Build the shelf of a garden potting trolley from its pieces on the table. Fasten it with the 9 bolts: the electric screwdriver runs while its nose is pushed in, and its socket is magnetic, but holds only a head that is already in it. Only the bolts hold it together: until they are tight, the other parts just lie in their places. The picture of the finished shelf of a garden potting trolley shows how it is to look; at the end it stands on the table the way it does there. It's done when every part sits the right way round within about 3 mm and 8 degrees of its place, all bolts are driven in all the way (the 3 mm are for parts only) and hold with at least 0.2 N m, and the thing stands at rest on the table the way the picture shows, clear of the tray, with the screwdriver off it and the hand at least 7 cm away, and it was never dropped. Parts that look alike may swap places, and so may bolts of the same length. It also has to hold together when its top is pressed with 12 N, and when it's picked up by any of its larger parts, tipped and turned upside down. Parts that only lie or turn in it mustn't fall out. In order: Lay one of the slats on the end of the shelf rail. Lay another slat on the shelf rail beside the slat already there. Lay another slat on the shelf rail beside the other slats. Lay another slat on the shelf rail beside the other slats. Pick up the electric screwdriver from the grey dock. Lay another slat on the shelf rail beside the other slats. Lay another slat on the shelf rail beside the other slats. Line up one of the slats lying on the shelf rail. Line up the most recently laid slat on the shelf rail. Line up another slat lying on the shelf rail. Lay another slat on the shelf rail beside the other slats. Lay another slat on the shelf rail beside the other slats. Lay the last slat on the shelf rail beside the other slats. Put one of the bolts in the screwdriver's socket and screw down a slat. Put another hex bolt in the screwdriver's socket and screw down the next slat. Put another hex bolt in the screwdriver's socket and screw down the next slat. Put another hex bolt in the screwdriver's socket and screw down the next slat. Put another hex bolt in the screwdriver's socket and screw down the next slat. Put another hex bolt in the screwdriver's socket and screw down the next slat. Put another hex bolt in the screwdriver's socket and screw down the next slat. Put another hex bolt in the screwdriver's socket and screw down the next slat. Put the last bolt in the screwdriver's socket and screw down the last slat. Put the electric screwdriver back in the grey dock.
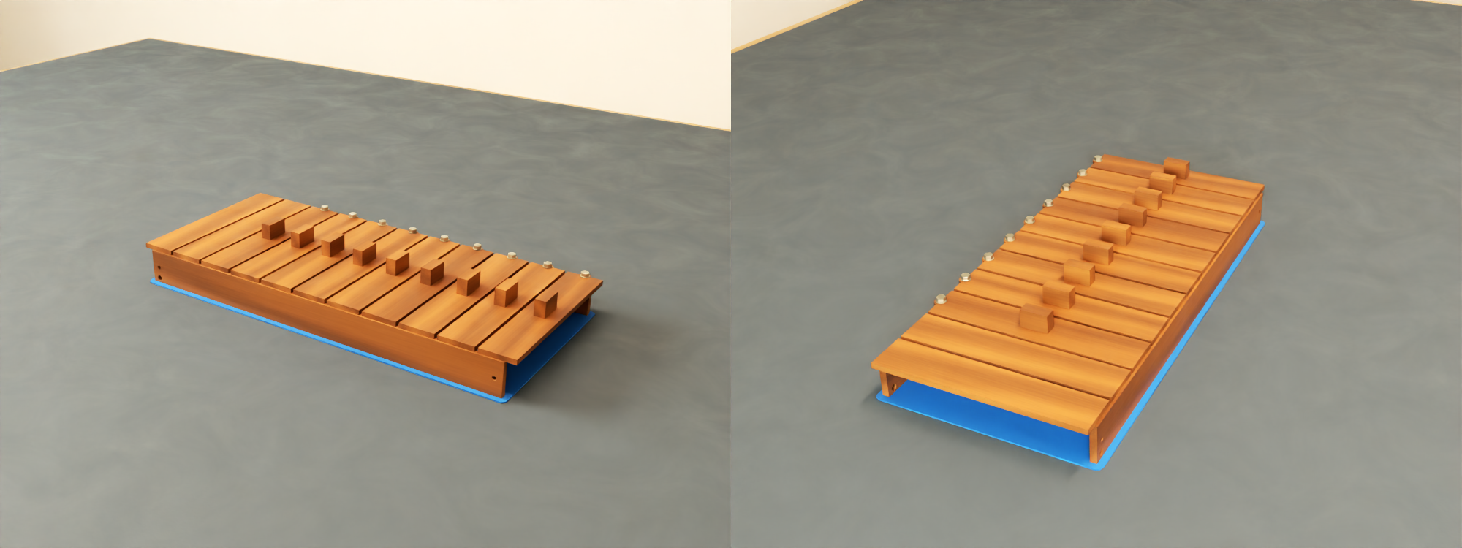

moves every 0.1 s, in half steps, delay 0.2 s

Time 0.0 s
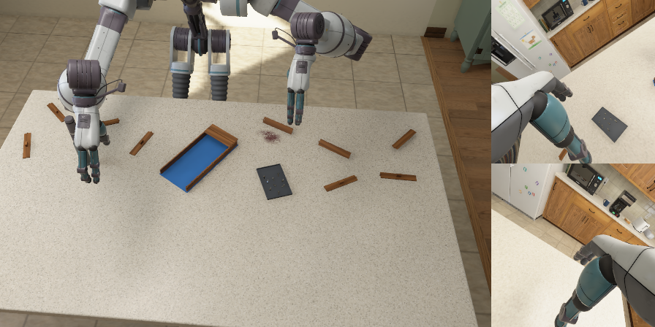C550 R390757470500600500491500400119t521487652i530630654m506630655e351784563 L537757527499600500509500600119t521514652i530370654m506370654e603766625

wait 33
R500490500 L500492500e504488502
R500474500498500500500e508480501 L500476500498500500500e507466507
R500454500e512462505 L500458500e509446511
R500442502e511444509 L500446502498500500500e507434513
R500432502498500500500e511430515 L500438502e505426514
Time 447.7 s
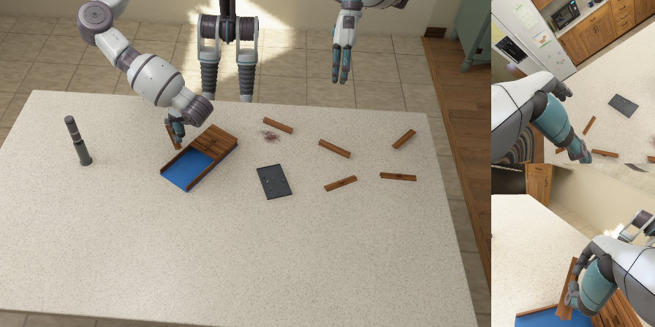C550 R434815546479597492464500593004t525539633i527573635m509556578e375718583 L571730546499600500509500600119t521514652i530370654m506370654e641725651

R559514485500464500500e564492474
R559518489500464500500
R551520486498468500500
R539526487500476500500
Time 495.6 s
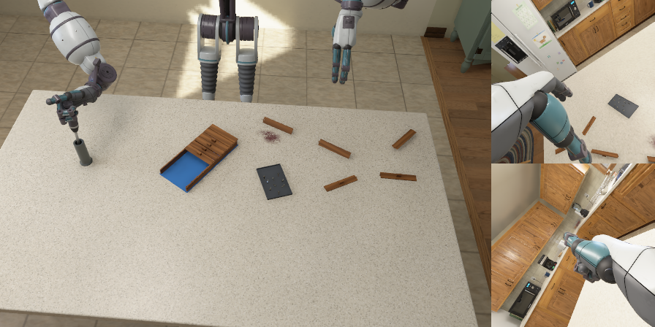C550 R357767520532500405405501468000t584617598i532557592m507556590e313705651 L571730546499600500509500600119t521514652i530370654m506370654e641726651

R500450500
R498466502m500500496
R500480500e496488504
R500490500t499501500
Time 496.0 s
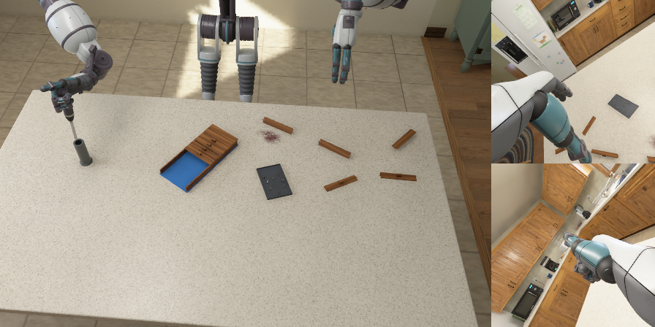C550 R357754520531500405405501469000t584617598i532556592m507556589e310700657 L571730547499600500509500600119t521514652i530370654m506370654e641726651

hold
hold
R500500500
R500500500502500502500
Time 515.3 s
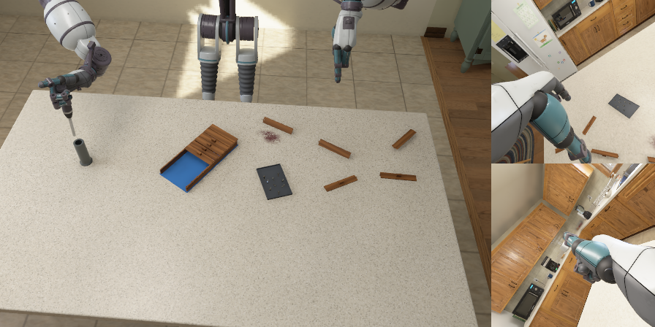C550 R356751520532500405405500468000t585617598i531556592m507555589e310699658 L571731546499600500507500600076t522510653i521381655m508446593e641726651

L517574507500474500500t500490500i500510495
L521588508500470500500t500489500i501511489
L523596508500466498500t500491499i502510484
L525602508500464498500t500490493i503509485
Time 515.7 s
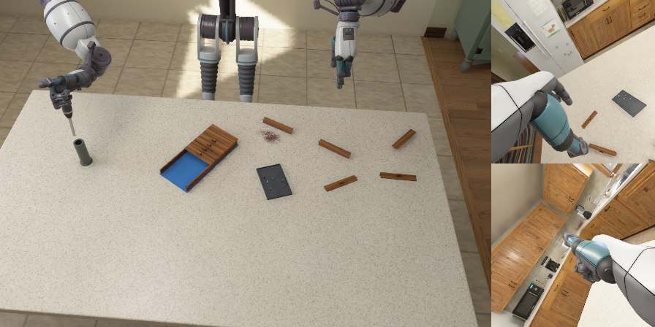C550 R356751520532500405405500468000t585617598i531556592m507555589e310699658 L574743547499600500493500600056t522497653i522396654m508446593e640733656

L525602508500464498500t501489486i502508492
L525604510500464498500t502489482i501509497
L525604510500464498500t502491486i501503499
L525604510500464498500t501492493i501504500
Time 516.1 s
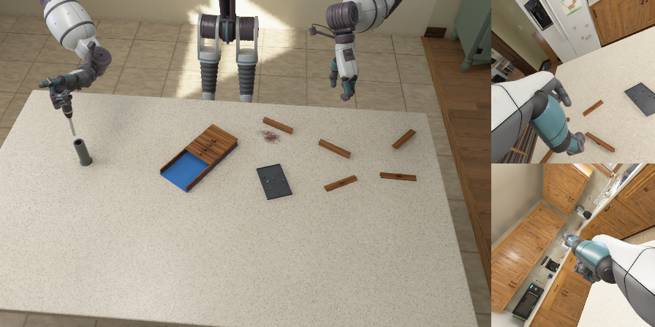C550 R357751520532500405405500468000t585617598i531556592m507555589e310699658 L579765549498600501467499594035t522483647i525409636m508446593e635745664

L523604510500464498500t500492498i500502500
L523604510500464498500t499500503i500504499m500500499
L525604510500464498500t500496500i501509497m500500496e460552521
L525604508500464498500t501491495i502512495
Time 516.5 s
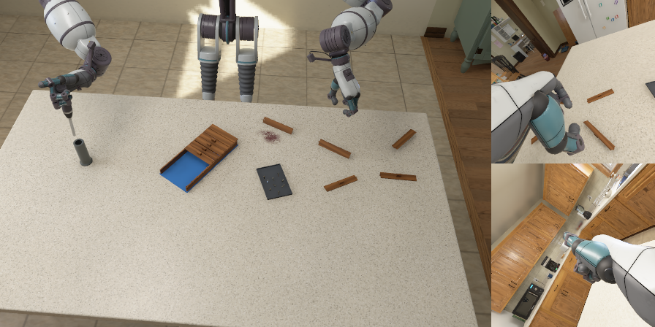C550 R357751520532500405405500468000t585617598i531556592m507555589e310699658 L585788551498600500443499582021t524472634i526415635m508446593e628757671

L525606506500464498500t501490495i501508497m500500496
L521604506500468498500t500501500i499493503m500500503e457548510
L518594504500474498500t499504502m500500503
L512576503500484498500
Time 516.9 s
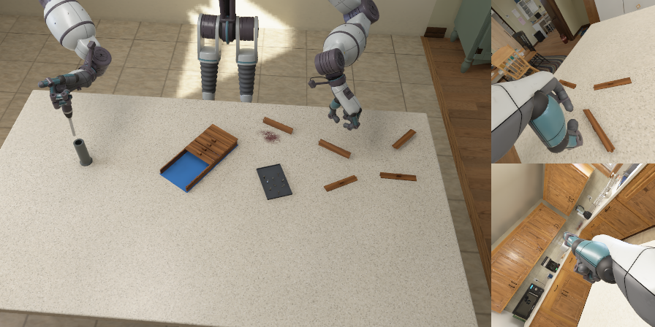C550 R357751520532500405405500468000t585617598i531556592m507555589e310698658 L590810553498600501423498564007t525464631i527426631m508446589e618769675

L504554500498492498500m500500502
L500530500
L500512500
L502502500
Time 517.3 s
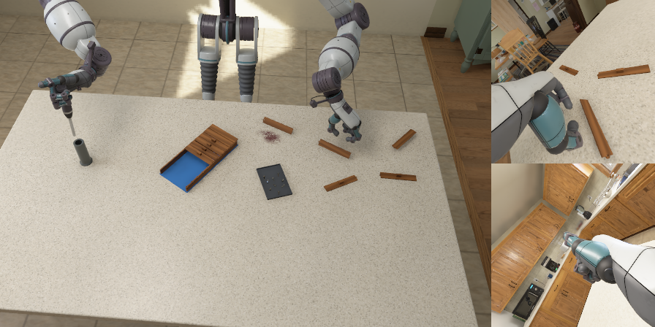C550 R357751520532500405405500468000t585617598i531556592m507555589e310698658 L593827554499600500415499553016t524467633i526417635m508446592e612776676

hold
hold
hold
hold
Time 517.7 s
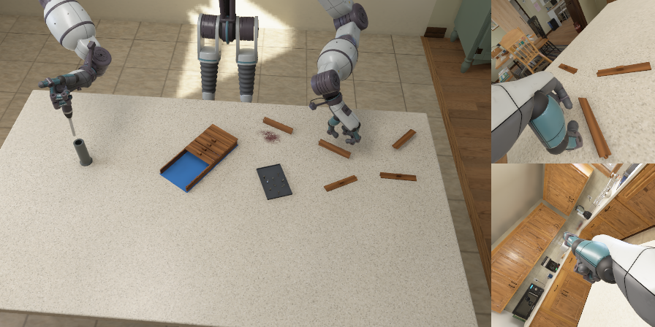C550 R357751520532500405405500468000t585617598i531556592m507555589e310699658 L593829554499600500415500553016t523467633i526416635m508446593e611776677

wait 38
L498502502
L495510508
L491520515e499498510
L493532513
L495538506
L496540502
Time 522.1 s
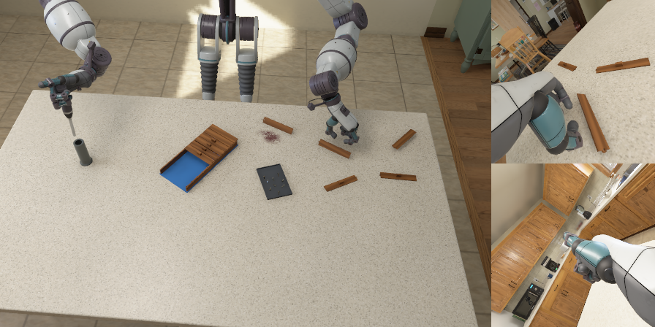C550 R356751520532500405405500468000t585617598i531556592m507555589e310698658 L592832556499600500415500553016t523467633i526416635m508446593e611777678

L496526494500500500500
R500498500 L493512489
L491502487
L491494489
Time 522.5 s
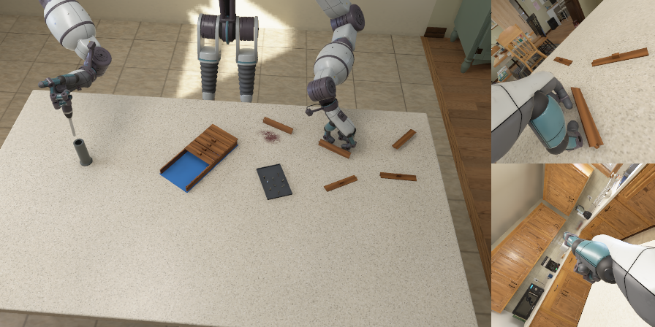C550 R357751520532500405405500468000t585617598i531556592m507555589e310698658 L591839555499600500415499553016t523467633i526416635m508446593e608778679

L491492489
L491492489
L493494489
L493494487
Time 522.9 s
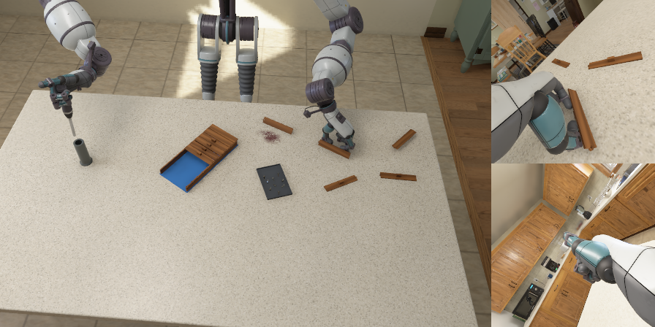C550 R357752520532500405405500468000t585617598i531556592m507555589e310698658 L589838553499600500415499553016t523467633i526416635m508446593e607780676

L491494487
L491494487
L491496487
L491496485
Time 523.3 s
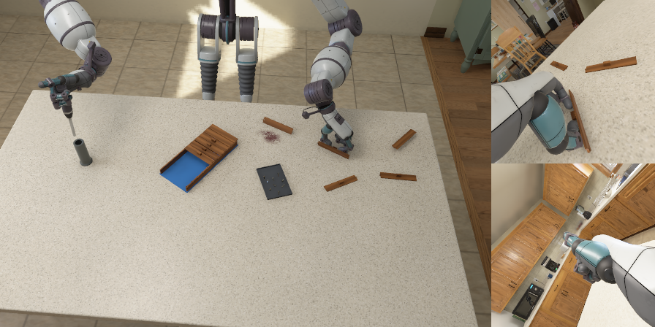C550 R357752520532500405405500468000t585617598i531556592m507555589e310698658 L587836550499600500415499553016t523467633i526416635m508446593e605781673

L493492485e500500482
L493484489
L495480490
L499478492
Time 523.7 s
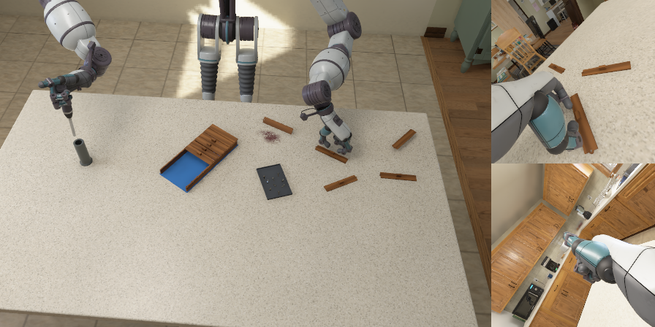C550 R356752520532500405405500468000t585617598i531556592m507555589e310698658 L585835547499600500415499553016t523467633i526416635m508446593e604782670

L500486498
L500494500
hold
hold
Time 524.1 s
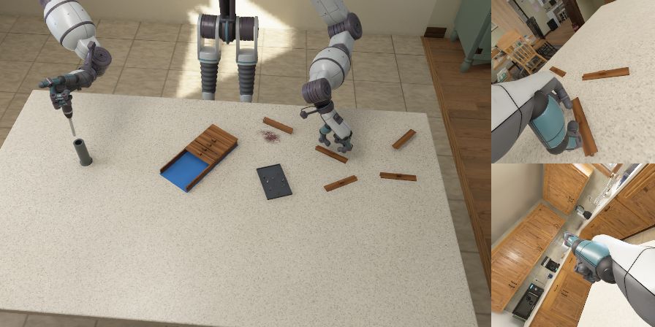C550 R356752520532500405405500468000t585617598i531556592m507555589e310698658 L584831546499600500415499553016t523467633i526416635m508446593e604781668

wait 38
L500504500
L500514500
L500524500
L500530500
L500528500
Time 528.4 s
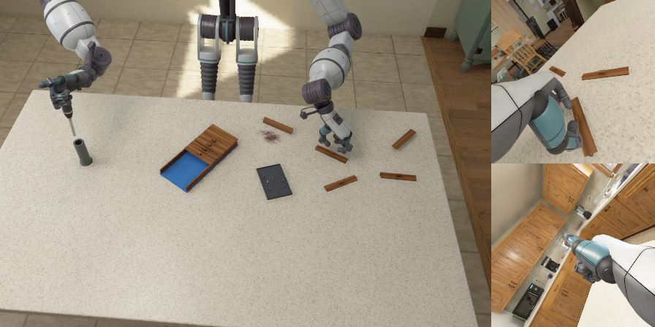C550 R357751520532500405405500468000t585617598i531556592m507555589e310698658 L584833545499600500415499553016t523467633i526416635m508446593e604782668

L500522500
L500514500
hold
hold
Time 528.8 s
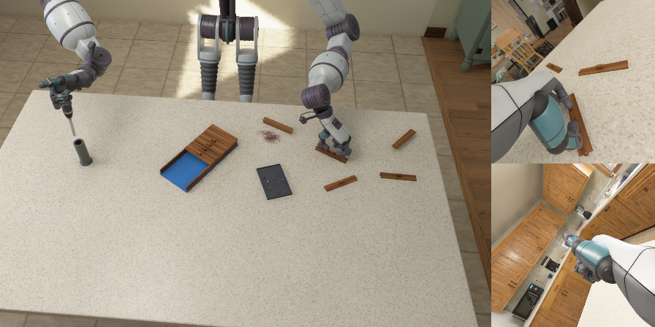C550 R357752520532500405405500468000t585617598i531556592m507555589e310698658 L584838545499600500415499553016t523467633i526416635m508446593e602783668

Lt501499501i500501500
Lt500496500i500505500
Lt500495500
Lt500496500i500505500
Li501505500
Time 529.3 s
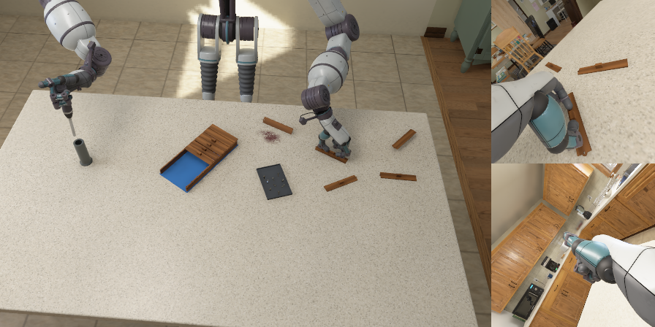C550 R357752520532500405405500468000t585617598i531556592m507555589e310698658 L584839545499600500415499553012t524465633i526419635m508446593e602783668

Li501505500
Lt500498500i500505500
Lt500497500i500505500
Lt500501500i500501500
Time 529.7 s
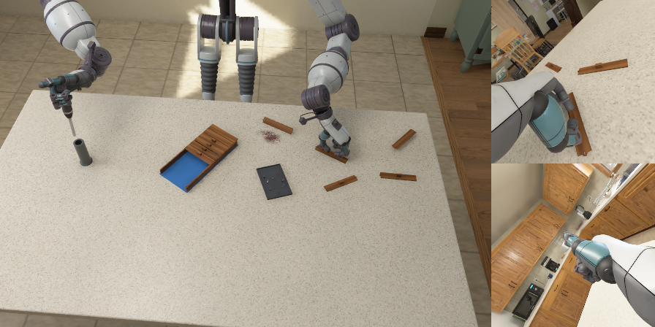C550 R357752520532500405405500468000t585617598i531556592m507555589e310698658 L584839545499600500415499553006t524462633i527425636m508446593e602783668

Lt501499499i501502499m500500499
L500498502t501497497i501504497m500500496
L500488502t501495497i501505497
L502474500t500495498m500500496e510490495
L502456500t500494499i500505498m500500496
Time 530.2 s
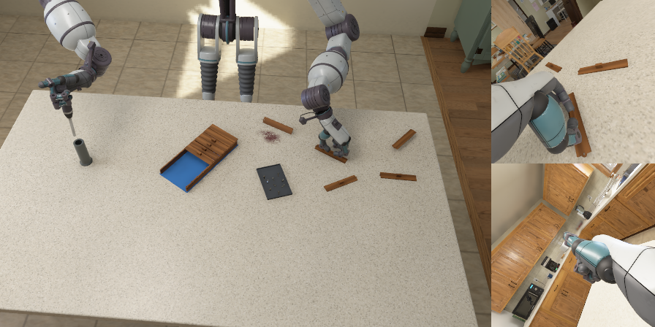C550 R357752520532500405405500468000t585617598i531556592m507555589e310698658 L584839545499600500415499553005t524462633i527427635m508446590e602783668

L500442500m500500496
L500450500i501505498m500500496
L502464500m500500496
L500484500m500500496
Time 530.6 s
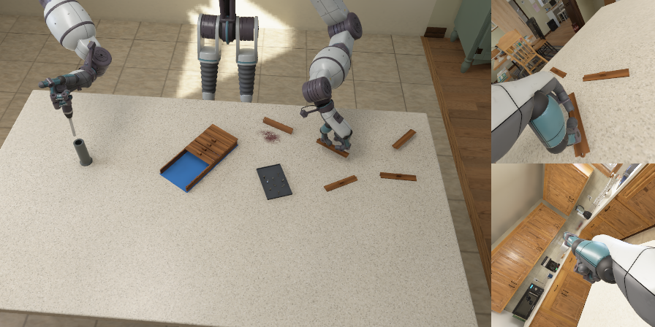C550 R357752520532500405405500468000t585617598i531556592m507555589e310698658 L584829545499600500415500553004t524461633i527427635m508446585e604781668

Lm500500496
hold
Lm500499498
hold
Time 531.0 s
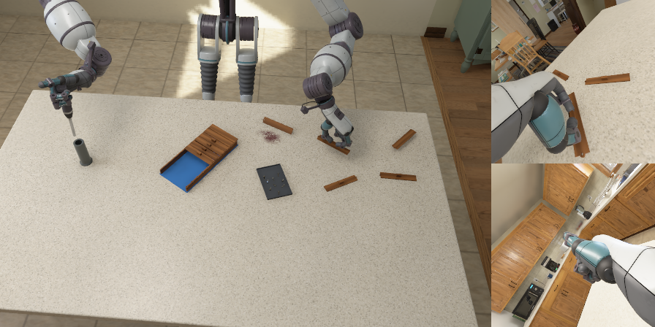C550 R357752520532500405405500468000t585617598i531556592m507555589e310698658 L584825545499600500415499553004t524460633i527427635m508446580e605780667

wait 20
Lt502495499
L498498500
L492498499500506500500
L482500498500512500500t501495498e512492499
L468500497500522500500
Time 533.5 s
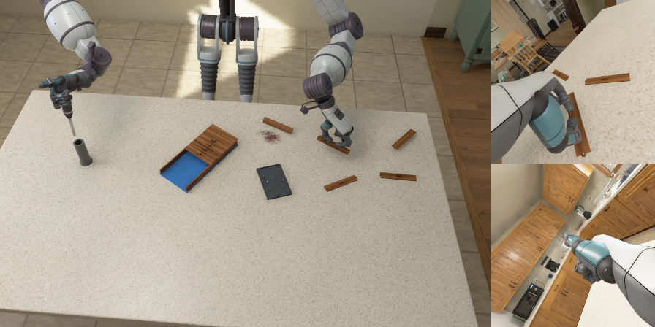C550 R357752520532500405405500468000t585617598i531556592m507555589e310698658 L584825545499600500415499553004t524461633i527427635m508445579e605780667

L457498496500530500500
L451496494498534500500
L448498496498536502500
L446498497498538502500t500495498
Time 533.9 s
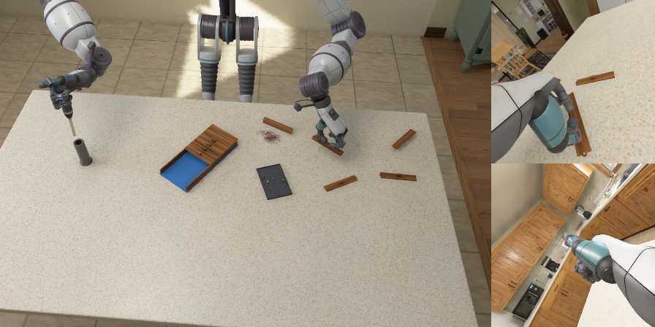C550 R357751520532500405405500468000t585617598i531556592m507555589e310698658 L578825544500600500424500565004t525461633i527427635m508445579e608779666

L447498494498538500500
L447498494500536502500e517482491
L445498495500536502500
L445496495498538502500
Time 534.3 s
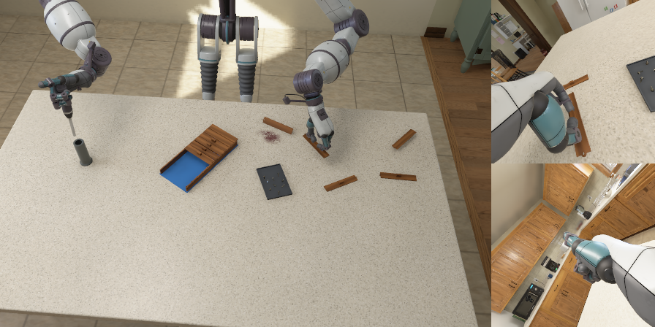C550 R357751520532500405405500468000t585617598i531556592m507555589e310698658 L566825543500600499445501584004t524460633i527427635m508445579e610776666

L446500497498538502500
L447498494498536502500
L447496492500536502500
L447496492500538502500
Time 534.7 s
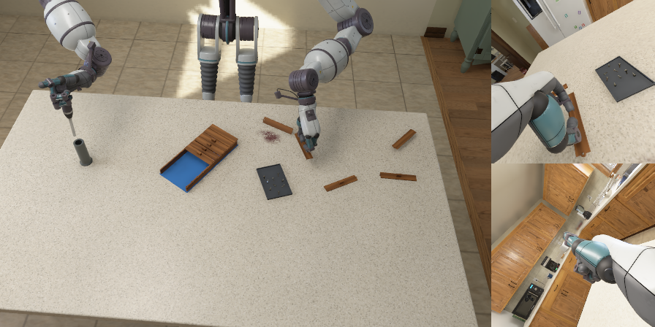C550 R357752520532500405405500468000t585617598i531556592m507555589e310698657 L554824542500600499470501595004t524460633i527427635m508445579e613773663

L445498495500538502500
L445496495498536502500e512484473
L445496495498536502500
L447498494500538502500
